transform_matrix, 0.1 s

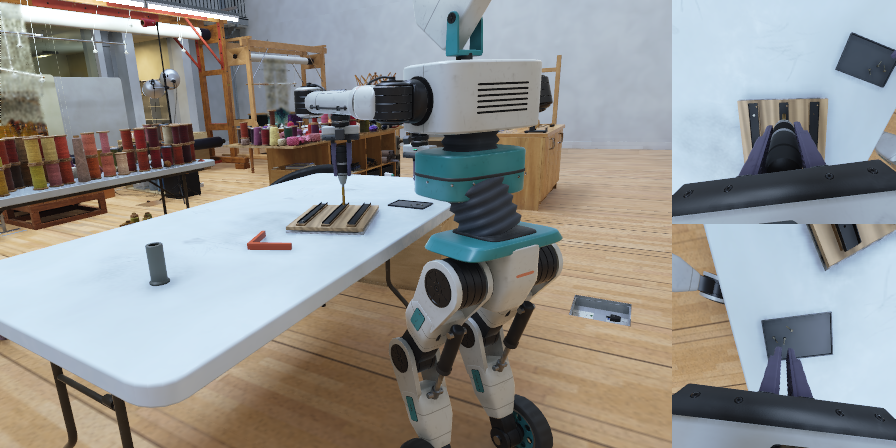R 491 -184 64, 0 -1 -100, 98 20 0, 10. L 565 106 152, 1 0 -100, -57 -82 0, 37. Base. Camera -877 878 409, 86 -44 -26, -47 -88 -5
right matrix: -0.203 0.979 -0.001 0.491 0.979 0.203 -0.005 -0.184 -0.005 -0.002 -1.000 0.064; gripper: 0.010
left matrix: 0.819 -0.573 0.007 0.565 -0.573 -0.819 0.001 0.106 0.005 -0.004 -1.000 0.152; gripper: 0.037
base: 0.000 0.000 0.000

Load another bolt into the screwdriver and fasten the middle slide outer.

right matrix: -0.204 0.979 -0.002 0.491 0.979 0.204 -0.005 -0.184 -0.005 -0.003 -1.000 0.063
left matrix: 0.819 -0.574 -0.003 0.564 -0.574 -0.819 -0.001 0.106 -0.002 0.003 -1.000 0.147; gripper: 0.010
